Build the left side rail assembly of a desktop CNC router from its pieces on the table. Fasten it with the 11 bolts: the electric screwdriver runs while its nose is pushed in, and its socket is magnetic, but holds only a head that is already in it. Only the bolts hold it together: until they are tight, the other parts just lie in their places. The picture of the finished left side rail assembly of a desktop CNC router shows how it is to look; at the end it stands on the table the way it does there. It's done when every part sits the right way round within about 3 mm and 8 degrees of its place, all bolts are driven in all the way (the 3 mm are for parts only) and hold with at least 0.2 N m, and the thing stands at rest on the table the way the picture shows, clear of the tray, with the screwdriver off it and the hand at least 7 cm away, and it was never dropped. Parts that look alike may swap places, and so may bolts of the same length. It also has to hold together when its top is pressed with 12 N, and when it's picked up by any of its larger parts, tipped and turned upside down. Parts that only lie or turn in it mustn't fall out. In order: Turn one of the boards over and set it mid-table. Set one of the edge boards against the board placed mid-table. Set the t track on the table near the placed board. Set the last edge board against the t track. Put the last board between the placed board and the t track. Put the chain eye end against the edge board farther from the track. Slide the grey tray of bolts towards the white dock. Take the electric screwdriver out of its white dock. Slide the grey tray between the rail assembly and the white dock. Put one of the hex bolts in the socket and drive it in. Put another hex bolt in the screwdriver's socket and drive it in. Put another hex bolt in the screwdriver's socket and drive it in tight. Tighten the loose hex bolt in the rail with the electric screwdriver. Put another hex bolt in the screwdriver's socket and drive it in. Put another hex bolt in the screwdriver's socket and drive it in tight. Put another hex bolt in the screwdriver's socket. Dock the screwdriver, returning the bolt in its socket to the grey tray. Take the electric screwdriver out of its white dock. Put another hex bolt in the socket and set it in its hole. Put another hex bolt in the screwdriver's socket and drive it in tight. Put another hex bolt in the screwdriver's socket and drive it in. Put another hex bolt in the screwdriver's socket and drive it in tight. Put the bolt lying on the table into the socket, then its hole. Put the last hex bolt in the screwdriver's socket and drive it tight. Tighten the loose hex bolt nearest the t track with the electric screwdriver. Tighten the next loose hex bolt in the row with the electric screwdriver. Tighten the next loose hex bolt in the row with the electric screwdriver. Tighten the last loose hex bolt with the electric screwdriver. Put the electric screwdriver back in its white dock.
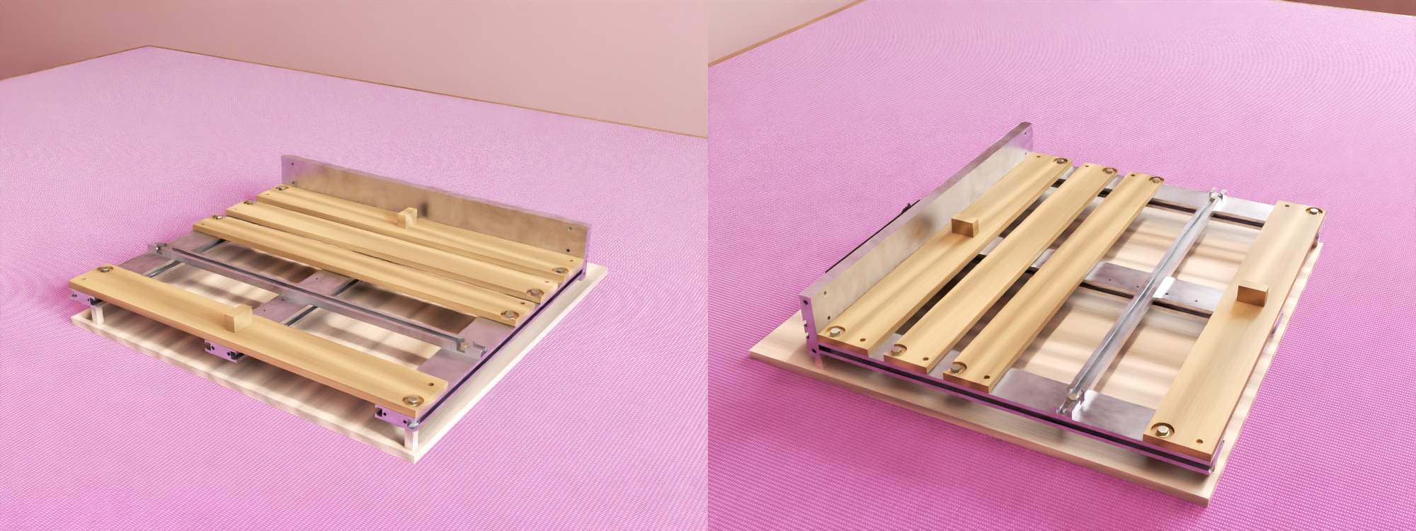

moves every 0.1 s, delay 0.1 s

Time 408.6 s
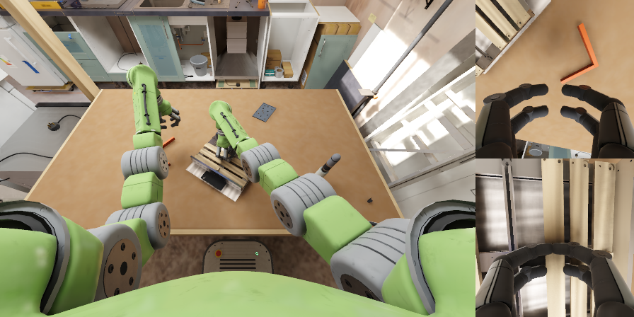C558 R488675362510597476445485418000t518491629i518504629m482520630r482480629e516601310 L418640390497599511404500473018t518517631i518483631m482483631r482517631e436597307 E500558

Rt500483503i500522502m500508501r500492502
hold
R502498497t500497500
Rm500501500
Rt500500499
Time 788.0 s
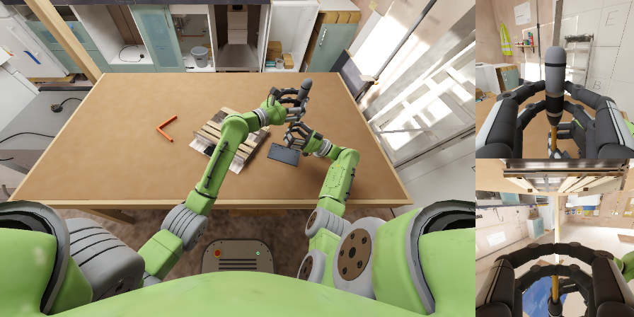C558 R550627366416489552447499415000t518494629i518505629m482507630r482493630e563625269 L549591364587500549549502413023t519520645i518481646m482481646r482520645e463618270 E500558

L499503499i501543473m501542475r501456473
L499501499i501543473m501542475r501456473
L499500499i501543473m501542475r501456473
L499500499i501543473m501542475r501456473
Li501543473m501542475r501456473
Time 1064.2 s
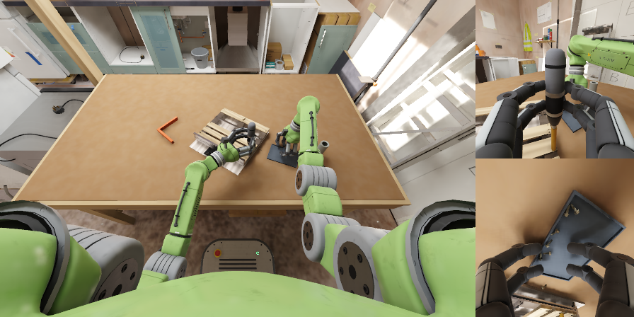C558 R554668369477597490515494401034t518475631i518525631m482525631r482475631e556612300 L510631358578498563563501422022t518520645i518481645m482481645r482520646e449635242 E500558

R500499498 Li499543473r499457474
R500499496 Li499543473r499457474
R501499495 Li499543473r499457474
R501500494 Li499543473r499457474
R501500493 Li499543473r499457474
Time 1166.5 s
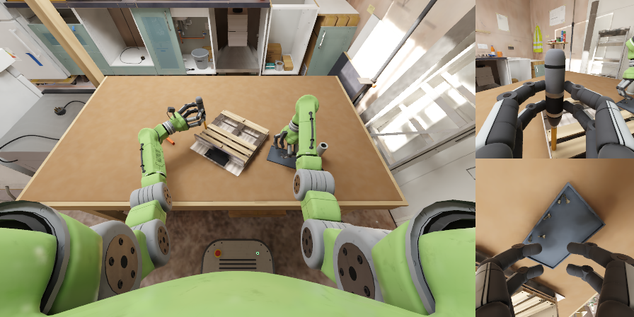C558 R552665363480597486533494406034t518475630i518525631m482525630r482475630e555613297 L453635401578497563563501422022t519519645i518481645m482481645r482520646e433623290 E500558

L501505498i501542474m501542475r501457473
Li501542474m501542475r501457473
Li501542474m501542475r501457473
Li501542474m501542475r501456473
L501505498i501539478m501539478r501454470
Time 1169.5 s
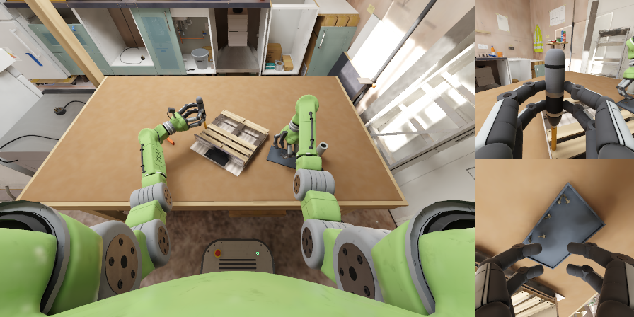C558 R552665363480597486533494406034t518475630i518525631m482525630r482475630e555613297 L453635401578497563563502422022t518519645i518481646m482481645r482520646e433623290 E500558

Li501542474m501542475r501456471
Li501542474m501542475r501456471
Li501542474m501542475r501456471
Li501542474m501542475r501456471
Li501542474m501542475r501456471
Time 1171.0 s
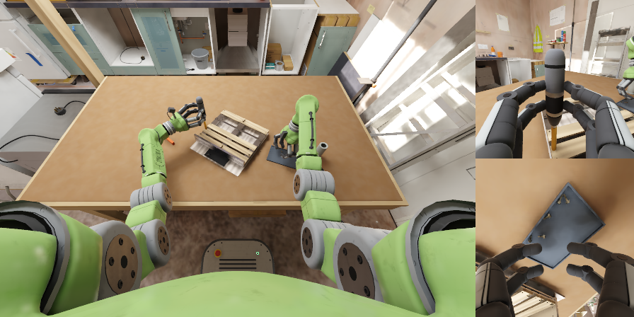C558 R552665363480597486533494406034t518475630i518525631m482525630r482475630e555613297 L453635401578497563563502422022t518519645i518481646m482481645r482520646e433623290 E500558

Li501542474m501542475
Li501542474m501542475
Li501542474m501542475r501456470
Li501542474m501542475r501456470
Li501542474m501542475r501456470
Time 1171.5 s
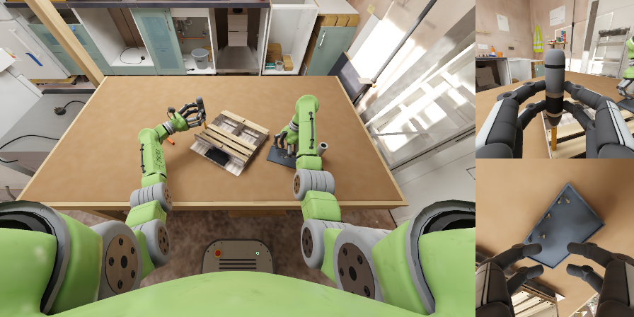C558 R552665363480597486533494406034t518475630i518525631m482525630r482475630e555613297 L454635401578497563563502422022t518519645i518481646m482481645r482520646e433623290 E500558

Li501542474m501542475r501456470
Li501542474m501542475r501456470
Li501542474m501542475r501456470
Li501542474m501542475r501456470
Li501542474m501542475r501456470
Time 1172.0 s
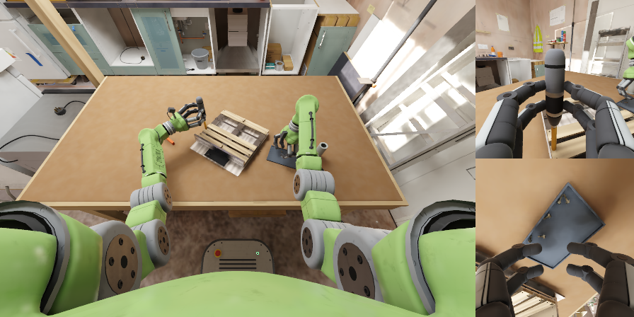C558 R552665363480597486533494406034t518475630i518525631m482525630r482475630e555613297 L454635401578497563563502422022t518519645i518481646m482481645r482520646e433623290 E500558

Li501542474m501542475
Li501542474m501542475
Li501542474m501542475
Li501542474m501542475
Li501542474m501542475
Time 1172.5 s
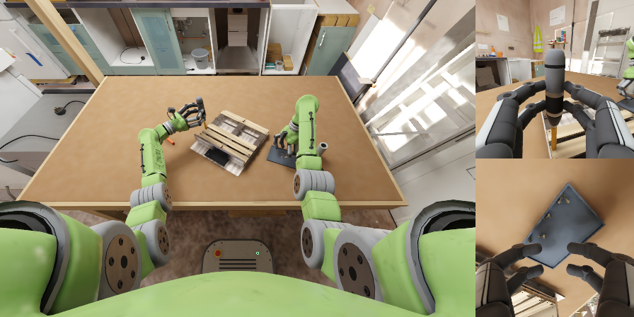C558 R552665363480597486533494406034t518475630i518525631m482525630r482475630e555613297 L454635401578497563563502422022t518519645i518481646m482481645r482520646e433623290 E500558

Lt500471486i501542474m501542475
Li501542474m501542475r501455470
Li501542474r501455470
Li501542474r501455470
Li501542474r501455470
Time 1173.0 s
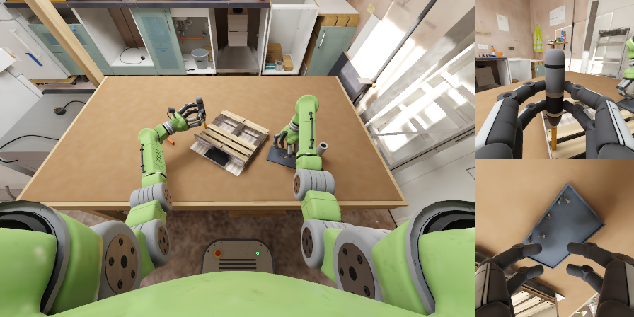C558 R552665363480597486533494406034t518475630i518525631m482525630r482475630e555613297 L454635401578497563563502422022t518519645i518481646m482481645r482520646e433623290 E500558

Li501542474r501455470
Li501542474r501455470
Li501542474r501455470
Li501542474r501455470
Li501542474m501542476r501455470
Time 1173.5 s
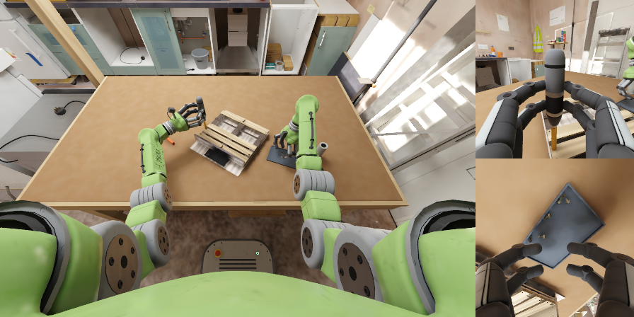C558 R552665363480597486533494406034t518475630i518525631m482525630r482475630e555613297 L454635401578497563563502422022t518519645i518481646m482481645r482520646e433623290 E500558

Li501542474m501542476r501455470
Li501542474r501455470
Li501542474r501455470
Li501542474r501455470
Li501542474r501455470
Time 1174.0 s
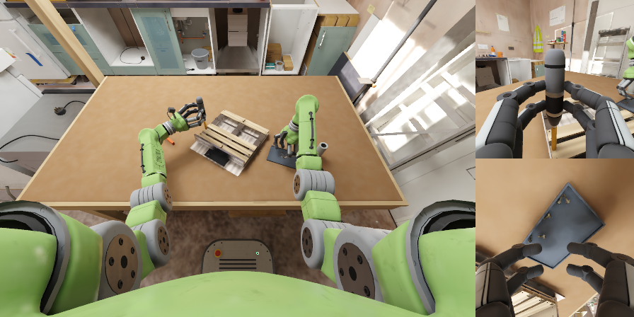C558 R552665363480597486533494406034t518475630i518525631m482525630r482475630e555613297 L453635401578497563563502422022t518519645i518481646m482481646r482520646e433623290 E500558

Li501542474r501455470
Li501542474r501455470
Li501542474r501455470
Li501542474r501455470
L500501498i501542474r501455470
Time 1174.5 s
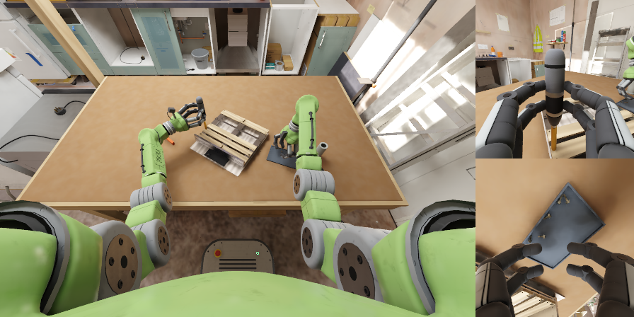C558 R552665363480597486533494406034t518475630i518525631m482525630r482475630e555613297 L453635401578497563563502422022t518519645i518481646m482481646r482520646e433623290 E500558

L500496498i501542474r501455470
L500491498i501542474m501542475r501455470
L500485498i501542474m501542475r501455470
L500480498i501542474m501542475r501456470
L500483497i501542474m501542475r501456470
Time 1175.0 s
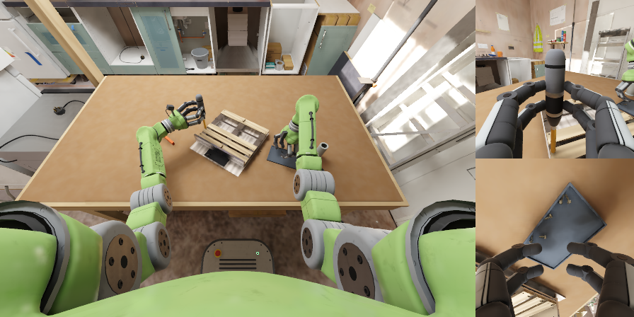C558 R552665363480597486533493406034t518475630i518525631m482525630r482475630e555613296 L454631400578497563563501422022t518519645i518481646m482481646r482519646e434623287 E500558

L501490498i501542474m501542475r501456470
Li501542474m501542475r501456470
Li501542474m501542475r501456470
Li501542474m501542475r501456470
Li501542474m501542475r501456470
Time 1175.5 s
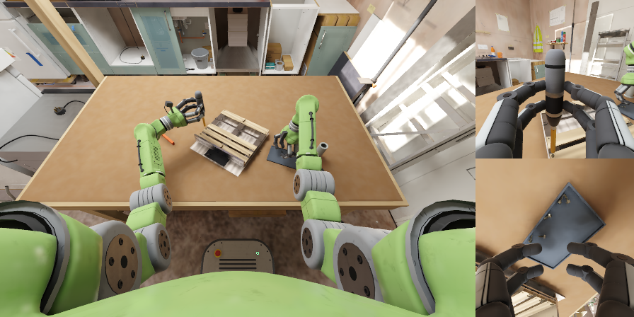C558 R552665363480597486533494406034t518475630i518525631m482525630r482475630e555613296 L454628400578498563563501422022t518519645i518481646m482481646r482519646e434622288 E500558

Li501542474m501542475r501456470
Li501542474m501542475r501456470
Lt500472486i501542474m501542475r501456470
Li501542474m501542475r501456470
Li501542474m501542475r501456470
Li501542474m501542475r501456470
Rt500502500i500499500 Li501542474m501542475
R500499499499503500500i500498499m500498499r500502499 Li501542474m501542475
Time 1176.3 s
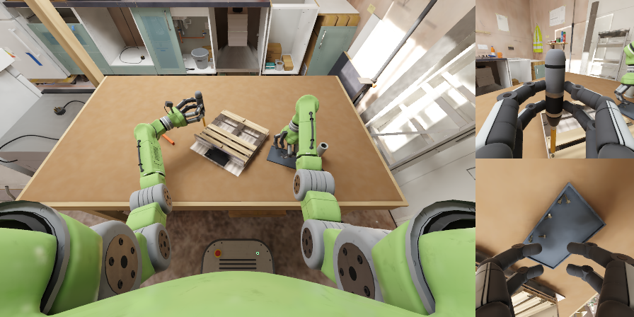C558 R552665363480597486533494406034t518475630i518525631m482525630r482475630e555613296 L454628400578498563563501422022t518519645i518481646m482481646r482519646e434622288 E500558

R500499499498509499500t500504499i500495498m500496498r500505498 Li501542474m501542475
R500500500497519497500m500496499 Li501542474m501542475
R500501500496529495500r500503499 Lm501542475
R500500501495536493500t500498501i500502502m500501502r500498502
R500500501494541492500t500498501i500502502r500498502
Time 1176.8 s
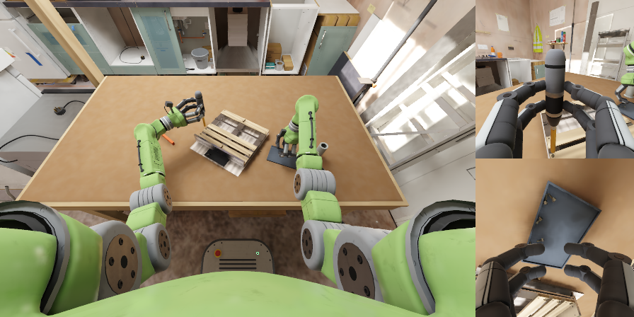C558 R552665364481597488499487401025t518479629i518521629m482521629r482479629e555612296 L454628400578498563563501422022t518519645i518481646m482481646r482519646e434622288 E500558

R500500500494543492500
R501500500495543493500i500501500m500501500
R501500501495543493500
R501500501495544493500
R501500502495544493500
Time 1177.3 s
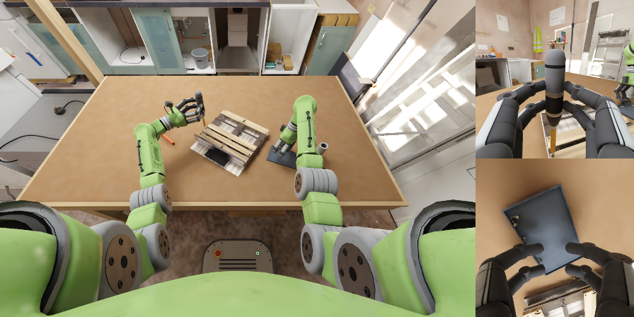C558 R553666366486599491426483435030t518477630i518523631m482523631r482477631e554608296 L454628400578498563563501422022t518519645i518481646m482481646r482519646e434622288 E500558

R500500502495543494500
R500500502496543494500
R500500502496544494500e499498500
R500501501496544494500
R500501501497543494500
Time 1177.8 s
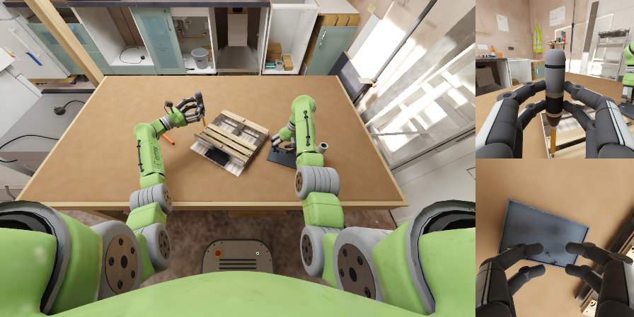C558 R554666367490599492401491512030t518477630i518523631m482523631r482477631e554605295 L454628400578498563563501422022t518519645i518481646m482481646r482519646e434622288 E500558

R501501501497543495500
R502500502497544495500
R502500502497544495500
R501500502498543495500
R501500502498544496500
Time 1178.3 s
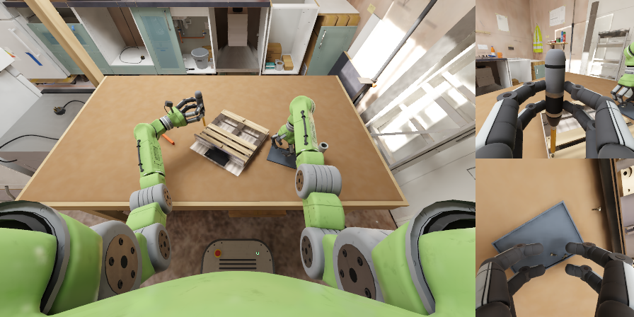C558 R555667368494600492441502581030t518477630i518523631m482523631r482477631e553602295 L454628400578498563563501422022t518519645i518481646m482481646r482519646e434622288 E500558

R501500502499544496500
R502500502499544496500e499500501
R501500502499544496500e499504502
R501500502499544497500 Le500498501
R501499503500543497500e499497502
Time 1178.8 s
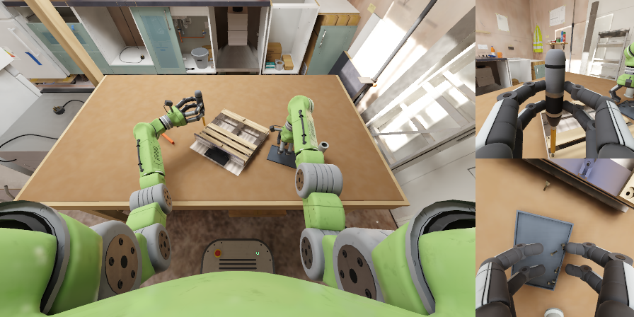C558 R556666369496600494520507598030t518477630i518523631m482523631r482477631e552600295 L454627400578498563563501422022t518519645i518481646m482481646r482519646e434622288 E500558

R501499503500543497500e499503502
R501501503500544497500 Le500499501
R502500504501544498500e499498503
R502499503501544498500e499503502
R502500502501542498500 Le500499501
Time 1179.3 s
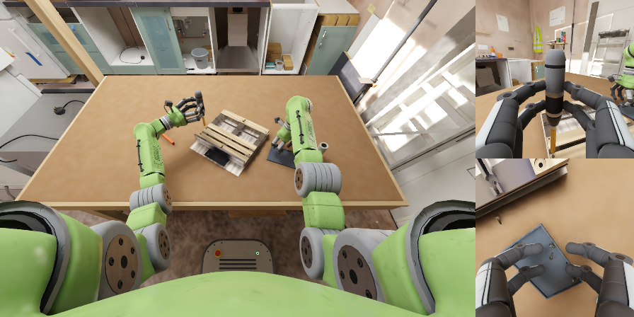C558 R556667371496600497586505551030t518477630i518523631m482523631r482477631e552599295 L454627400578498563563501422022t518519645i518481646m482481646r482519646e434622288 E500558

R502499504501539498500e499499503
R501499503502531499500
R500500500501521500500
R500498499501512500500
hold
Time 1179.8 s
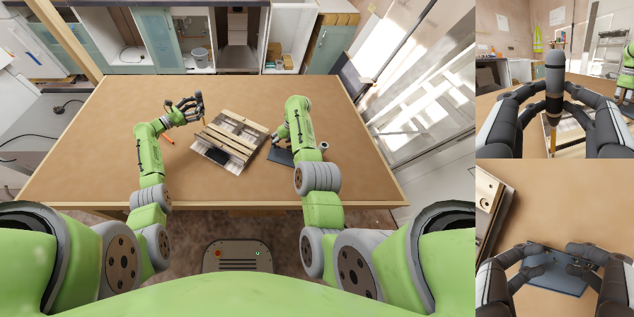C558 R556667373497600500600503496030t518477630i518523631m482523631r482477631e551599295 L454626400578498563563501422022t518519645i518481646m482481646r482519646e434622288 E500558

hold
hold
hold
hold
R501499499 Lt500472487
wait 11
Lr500456469
hold
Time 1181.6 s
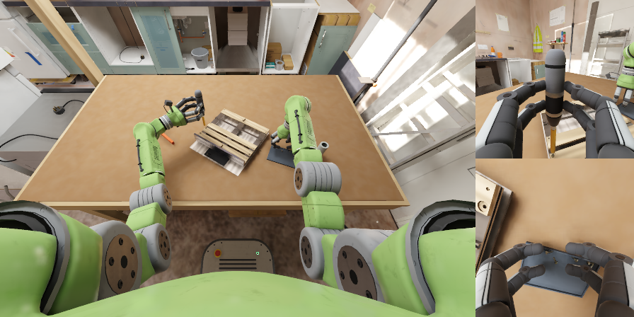C558 R556667373498600501600502495030t518477630i518523631m482523631r482477631e551599295 L454626400578498563563501422022t518519645i518481646m482481646r482519646e434622288 E500558

hold
hold
hold
hold
Lr500456470
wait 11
Rt500502500i500498500m500498500r500502500
R500500499t500508500i500493500m500493500r500507500
Rt500505500i500490500m500490500r500505500
Rt500503500i500495500m500495500r500505500e500504502
Rt500501500i500495500m500495500r500505500
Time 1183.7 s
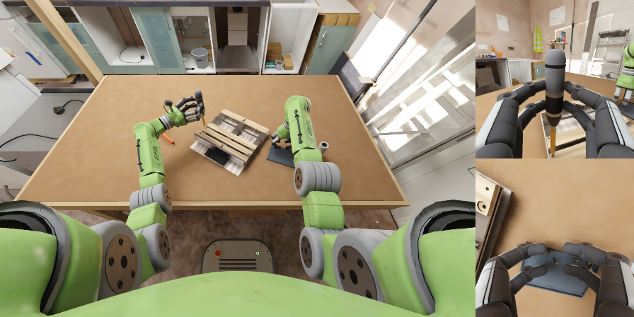C558 R556667373498600501600502495019t518483630i518518631m482518631r482482631e551599295 L454626400578498563563501422022t518519645i518481646m482481646r482519646e434622288 E500558

R500501498t500502500m500497500r500505500
R500501498t500503500
Rt500504500e500505502
R501501498t500501499i500496498m500496498r500503498 Le500496501
R501502499t500501499i500495498m500495498r500505498
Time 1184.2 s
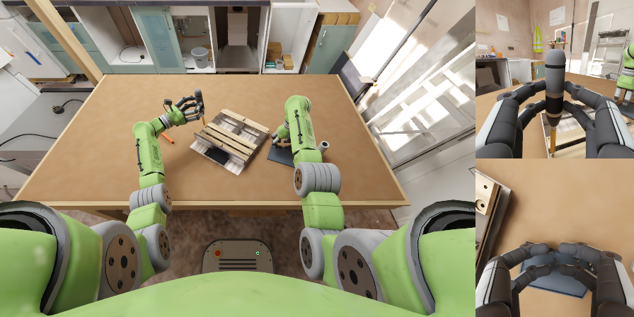C558 R556666373498600501600502495011t518486631i518513631m482513631r482487631e551599295 L454625400578498563563501422022t518519645i518481646m482481646r482519646e434622288 E500558

R501501500t500501500i500500501m500501500r500499500
R500503498i500502501m500502501r500498501
R500503498
R500503498
R500504499
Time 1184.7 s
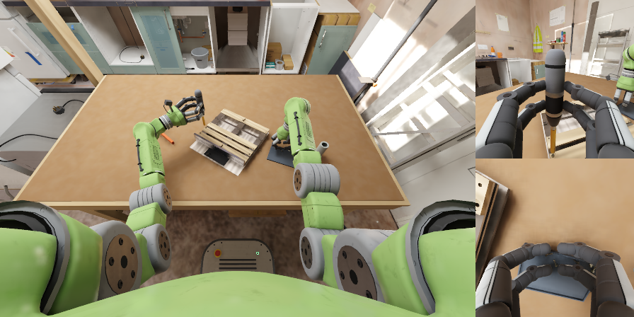C558 R556669373498600501600502495008t518488630i518512630m482512630r482488630e551601295 L454626400578498563563501422022t518519645i518481646m482481646r482519646e434622288 E500558

R500506499
R500507498e500506502
R500506498
R500505499
R500502500500500500500
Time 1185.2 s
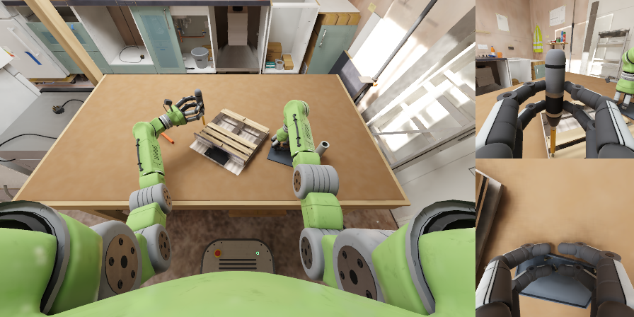C558 R556672373498600501600502495009t518488630i518512630m482512630r482488630e551602295 L454625400578498563563501422022t518519645i518481646m482481646r482519646e434621288 E500558

Rm500501501
Rr500499501
hold
Li500542473
Rm500502502r500499502
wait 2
Rr500498502
hold
Rt500501500i500499500m500501502r500500502
Rt500505500i500495500m500496501r500504501
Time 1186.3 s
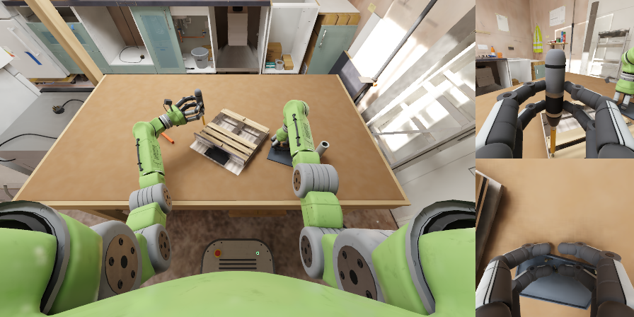C558 R556672373498600500600502495009t518488630i518512630m482512630r482488630e551602296 L454625400578498563563501422022t518519645i518481646m482481646r482519646e434621288 E500558

hold
R501502499t500504500i500495500m500495500r500505500
R501501498t500504500i500495500m500495500r500505500
Rt500501500i500499500m500498500r500501500
Rt500500499i500497498m500498499r500502499
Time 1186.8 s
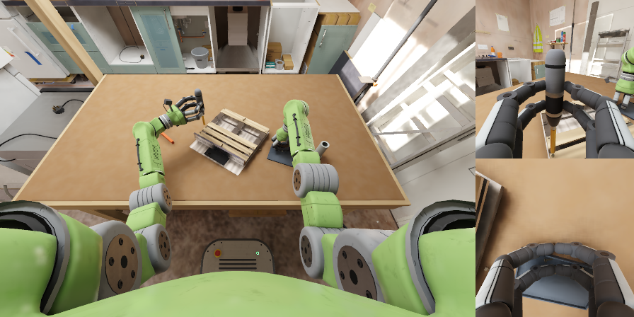C558 R556672373498600501600502495000t518493631i518507631m482507631r482493631e551602296 L454625400578498563563501422022t518519645i518481646m482481646r482519646e434621288 E500558

R500502498m500498498r500502498
hold
hold
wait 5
Re500485503
Le500500501
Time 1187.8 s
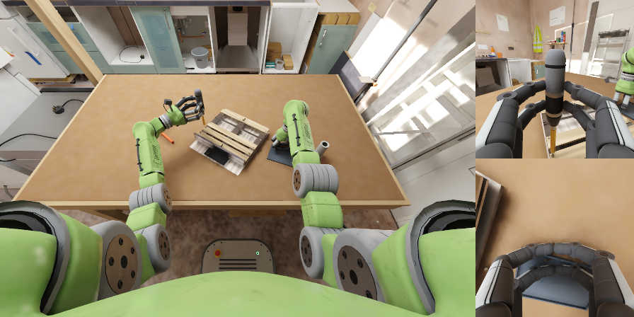C558 R556672373498600501600502495000t518492630i518506630m482507630r482493630e551602296 L454625400578498563563501422022t518519645i518481646m482481646r482519646e434621288 E500558

Re500495502 Lm499542475
R500499498 Lm499542475
R500497498 Lm499542475
Re500504500 Lm499542475
Lm499542475r499456470
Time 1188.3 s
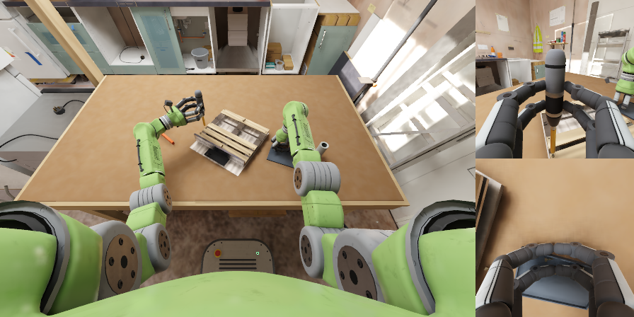C558 R556673373498600500600502495000t518492630i518506630m482507630r482493630e551599296 L454627400578498563563501422022t518519645i518481646m482481646r482519646e434622288 E500558

Lt501472487m499542475r499456470
Li499542473m499542475r499456470
Lm499542475r499456470
Li499543473m499542475
Li499543473m499542475
R501496499t500503498i500495497m500494497r500506497 Li499543473m499542475
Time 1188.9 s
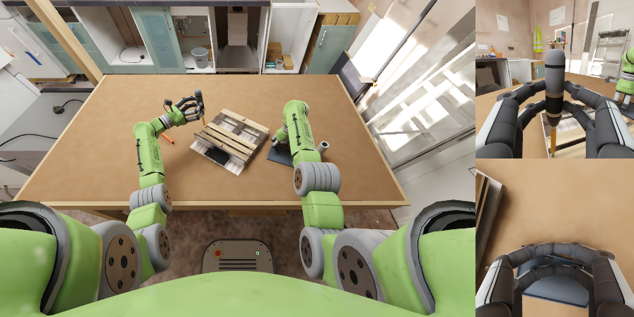C558 R555672373498600500600502495000t518492630i518506630m482507630r482493630e551599295 L454626400578498563563501422022t519519645i518481646m482481646r482519646e434622288 E500558

R501492499t500506496i500491494m500490494r500510494e500501502 Li499543473m499542475
R500490499t500507496i500490493m500489493r500511493 Lm499542475
R500489499e500501502
R500491500 Le500496501
hold
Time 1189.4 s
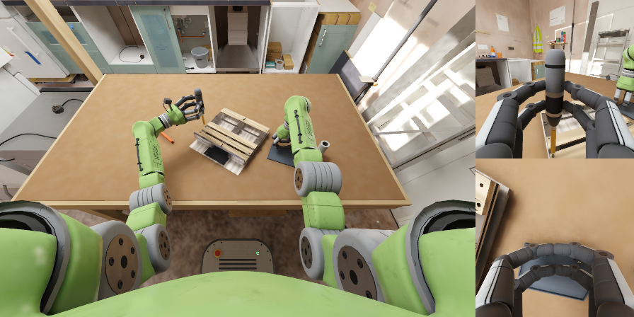C558 R556666373498600501600502495000t518494629i518505629m482507630r482493630e551598295 L454624400578498563563501422022t519519645i518481646m482481646r482519646e434622288 E500558

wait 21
Lt500473487
hold
hold
hold
hold
hold
hold
hold
hold
hold
hold
hold
hold
R500498499e500504502
R499496499500498501500
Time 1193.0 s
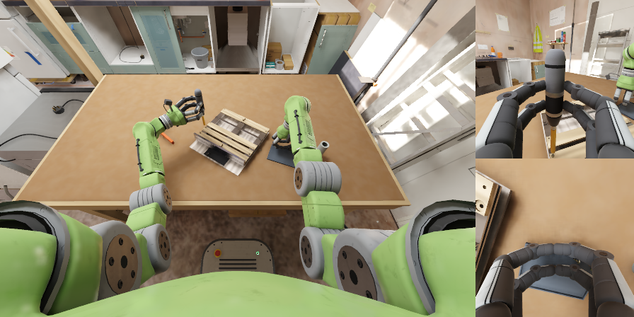C558 R556667373498600501600502495000t518494629i518505629m482507630r482493630e551599295 L454626400578498563563501422022t519519645i518481646m482481646r482519646e434622288 E500558

R498493498501493503500e502506500
R496491498502484506500 Le500495502
R493492497503475508500e505506499
R490493498505467511500 Le500495502
R490496496507462513500
